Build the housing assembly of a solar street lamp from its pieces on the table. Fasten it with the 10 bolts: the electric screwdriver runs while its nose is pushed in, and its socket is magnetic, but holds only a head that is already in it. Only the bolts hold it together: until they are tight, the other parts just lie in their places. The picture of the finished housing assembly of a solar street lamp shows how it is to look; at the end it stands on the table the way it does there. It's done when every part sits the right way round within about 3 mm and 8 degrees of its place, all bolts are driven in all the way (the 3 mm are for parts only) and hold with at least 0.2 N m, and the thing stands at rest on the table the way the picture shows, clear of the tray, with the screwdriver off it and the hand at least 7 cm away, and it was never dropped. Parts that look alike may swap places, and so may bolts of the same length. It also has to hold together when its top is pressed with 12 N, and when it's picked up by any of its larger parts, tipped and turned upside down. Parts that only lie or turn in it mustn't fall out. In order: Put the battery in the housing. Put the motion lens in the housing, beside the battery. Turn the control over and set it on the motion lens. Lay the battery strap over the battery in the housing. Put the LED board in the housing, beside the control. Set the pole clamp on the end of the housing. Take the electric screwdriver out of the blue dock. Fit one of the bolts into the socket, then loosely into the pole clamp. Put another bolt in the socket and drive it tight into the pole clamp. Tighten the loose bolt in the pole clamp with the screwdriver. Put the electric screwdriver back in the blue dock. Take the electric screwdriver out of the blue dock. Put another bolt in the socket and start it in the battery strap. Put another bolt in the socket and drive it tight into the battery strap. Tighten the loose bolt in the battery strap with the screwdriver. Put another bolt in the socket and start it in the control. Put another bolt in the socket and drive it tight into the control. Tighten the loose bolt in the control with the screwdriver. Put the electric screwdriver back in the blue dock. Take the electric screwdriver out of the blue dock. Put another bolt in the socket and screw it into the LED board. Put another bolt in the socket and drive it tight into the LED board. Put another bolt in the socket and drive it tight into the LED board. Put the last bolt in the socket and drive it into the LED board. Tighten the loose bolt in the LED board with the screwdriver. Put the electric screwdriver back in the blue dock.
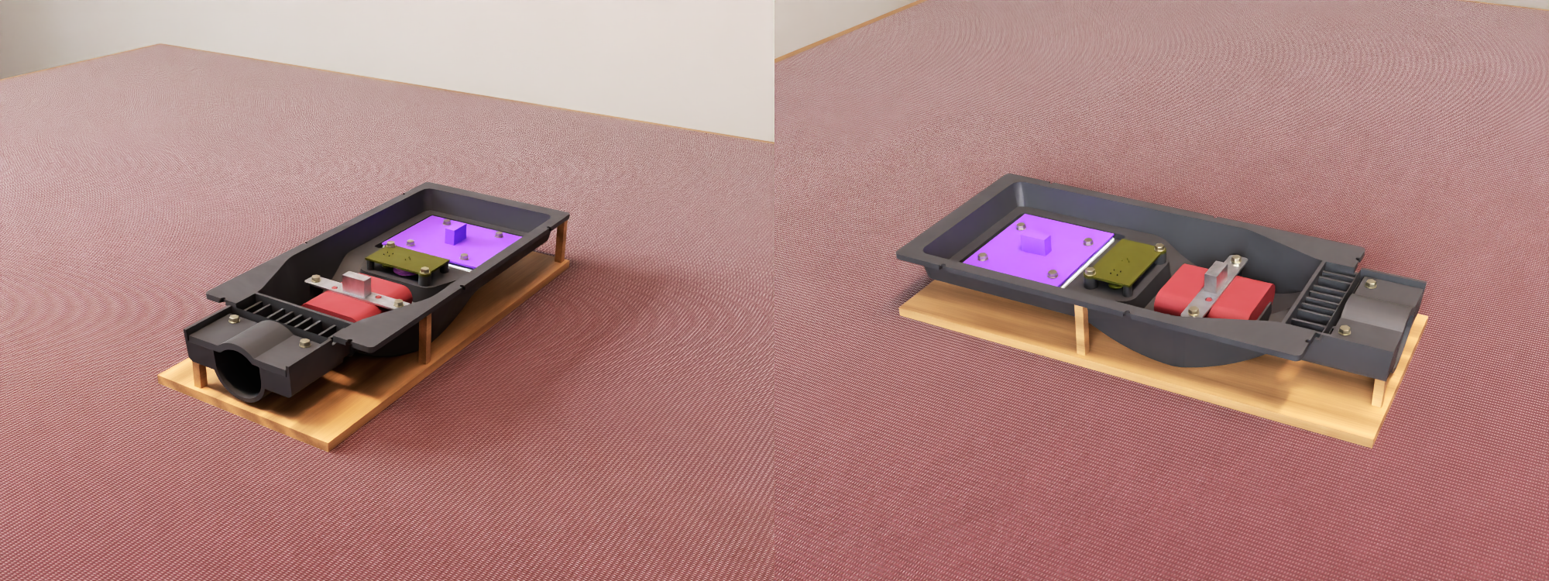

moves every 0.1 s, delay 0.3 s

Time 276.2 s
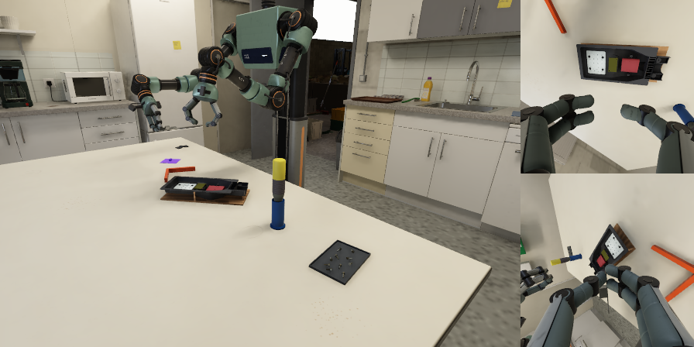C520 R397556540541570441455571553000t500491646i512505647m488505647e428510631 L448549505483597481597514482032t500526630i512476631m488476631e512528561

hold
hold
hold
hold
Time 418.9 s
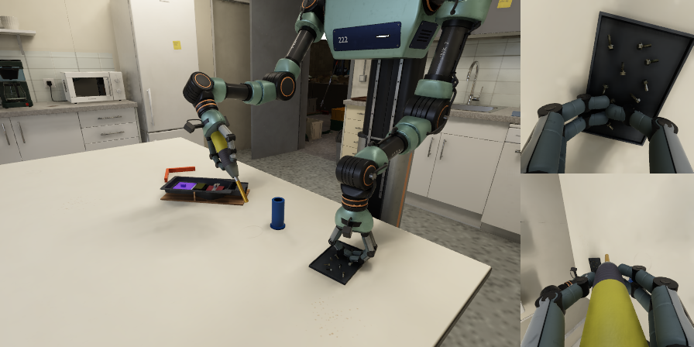C520 R478558433535578448450562560028t500477645i512523646m488522646e516513516 L556615405505600499416504553000t500506628i512495630m488495630e614528452

L502486500t500491494m500506497
L502491501
Lt500493495m500505497
Lt500493496i500507497
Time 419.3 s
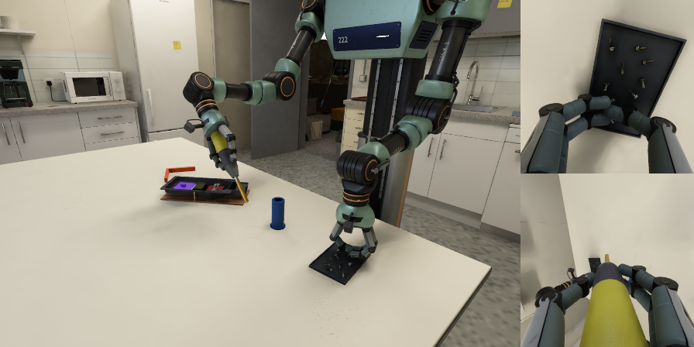C520 R478558433535578448450562560028t500477645i512523646m488522646e516513516 L556611404504600499416504553000t500504628i512496630m488498629e615529453

hold
Lt500494496i500506497m500504498
Lt500495496i500505497m500503498
Lt500495497
Lm500503498
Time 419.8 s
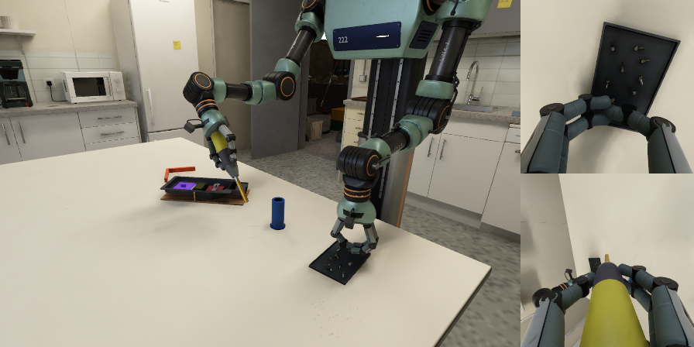C520 R478558433535578448450562560028t500477645i512523646m488522646e516513516 L556609404504600499416504553000t500504629i512496630m488498629e616529454

hold
L500496501
L499486501
L496477502501502502500
L486479502503506506500
L477486503505510510500
Rm500479491 L472491503505512513500
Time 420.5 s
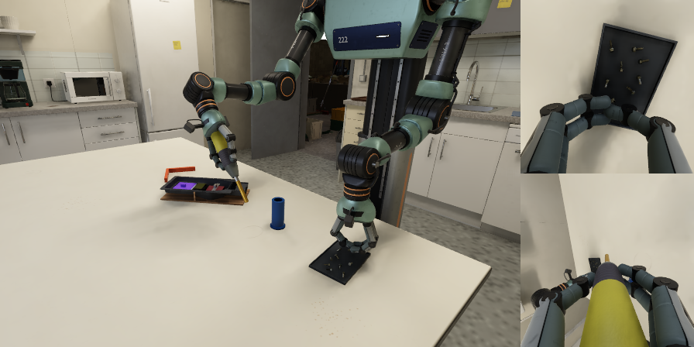C520 R478558433535578448450562560028t500477645i512523646m488522646e516513516 L556607404504600499416504553000t500504629i512496630m488498630e616529454

L472493504505513514500
Rt500523492 L471493504505513515500
Rm500480492 L471492504505512515500
L472492504504512515500
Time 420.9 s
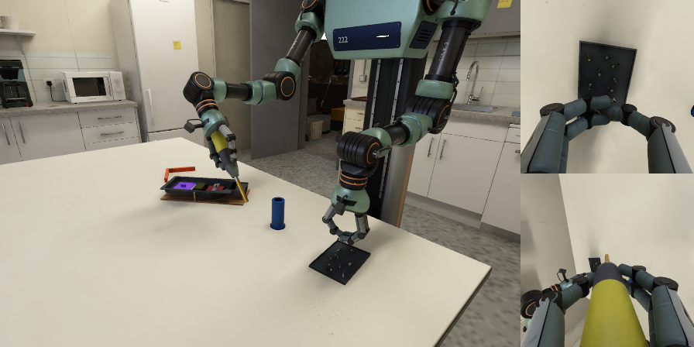C520 R478558433535578448450562560028t500477645i512523646m488522646e516513516 L547600406492600505423491563000t500504629i512496630m488498630e615529453

Rt500523491 L472492504503512515500
L472492504502512515500
L472493505502512516500
L471493505501512516500
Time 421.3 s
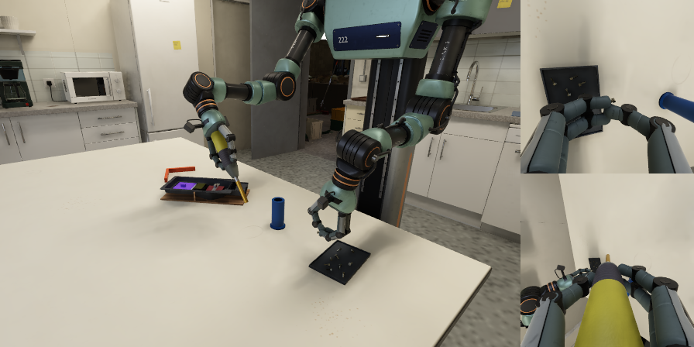C520 R478558433535578448450562560028t500477646i512522646m488522646e516513516 L536598408476596513437474573000t500504629i512496630m488498630e613528449

L471492504501511516500
L471492503500510517500
L472493503500510517500
L471494504499510517500
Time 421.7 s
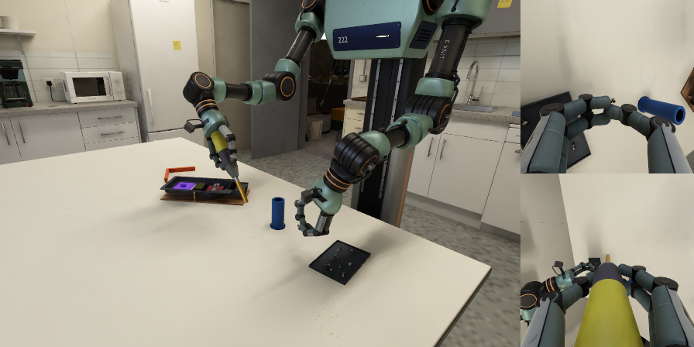C520 R478558433535578448450562560028t500477646i512522646m488522646e516513516 L522594410457587523460459582000t500504629i512496630m488498630e611527446

L471494504499509517500
L472494504498508516500
R502499500t500524491 L475495504498507515500
R505505496 L479499506499505511500
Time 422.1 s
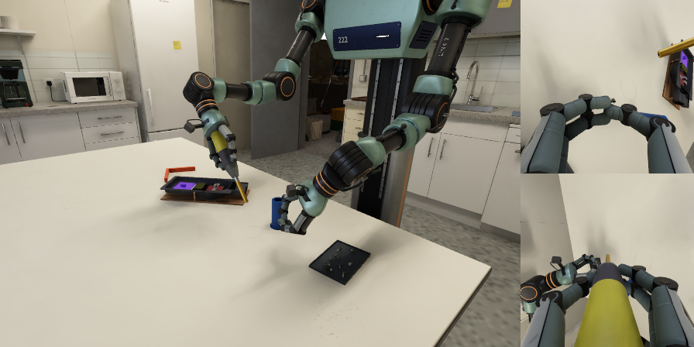C520 R478558433534578448450562560028t500477646i512522646m488522646e516514516 L509591412442575531483452586000t500504629i512496630m488498630e606526442

R509511492 L484504506499503506500
R510512491 L488506505
R507509493 L492506504
R504504497
